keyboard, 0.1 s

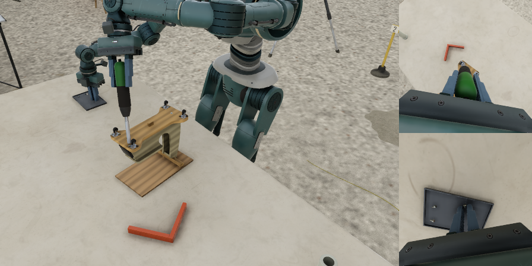R -465 785 1321, 1 100 1, 92 0 -40, 9. L -213 450 837, 2 87 -49, -94 17 28, 34. Base. Camera 800, 0 60 80, 100 0 0

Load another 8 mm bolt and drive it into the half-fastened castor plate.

R> x9 L> x34
